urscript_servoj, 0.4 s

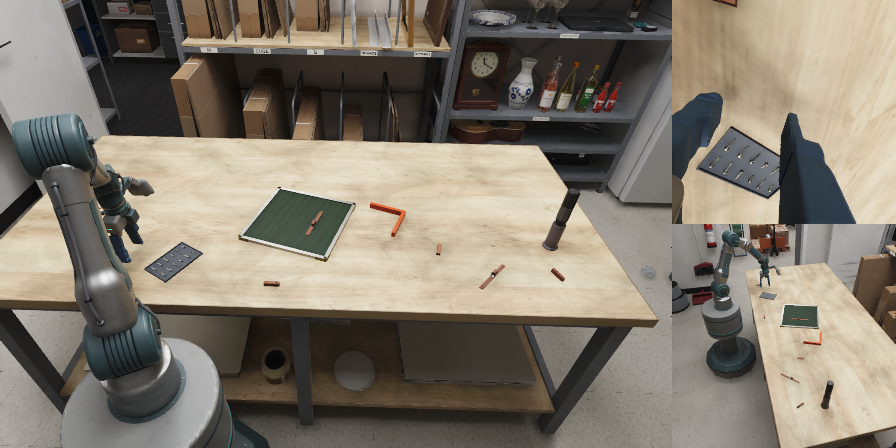R joints -26 19 118 -8 36 128, 476 189 56, 14 -3 -99, 98 -10 14, 66. Torso joints 11. Base. Camera -475 -443 926, 77 1 -63, 3 -100 1
servoj([-0.4457, 0.3255, 2.0636, -0.1422, 0.6355, 2.2323])
rq_move(69)
set_torso([0.011])
set_base([0.000, 0.000, 0.0000])

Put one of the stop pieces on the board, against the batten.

servoj([-0.6342, 0.3816, 1.9956, -0.1302, 0.6702, 2.3641])
